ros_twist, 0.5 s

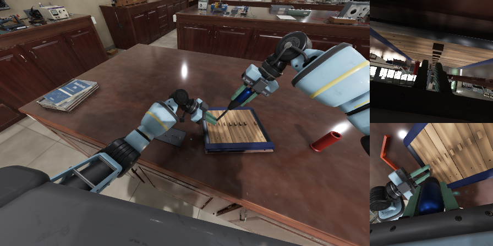R 627 -118 203, -5 42 -91, -18 -90 -41, 35. L 620 -43 69, 7 -81 -58, 100 9 0, 14. Base. Head 12 50. Camera 199 15 521, 63 13 -76, 20 -98 0

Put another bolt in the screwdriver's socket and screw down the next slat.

right_twist: {linear: {x: -0.004, y: -0.019, z: 0.017}, angular: {x: -0.05, y: -0.01, z: 0.00}}
right_gripper: {position: 0.025}
left_twist: {linear: {x: -0.005, y: 0.028, z: 0.008}, angular: {x: 0.03, y: -0.06, z: -0.05}}
left_gripper: {position: 0.014}
cmd_vel: {linear: {x: 0.000, y: 0.000}, angular: {z: 0.000}}
head: {pan: 0.00, tilt: 0.00}
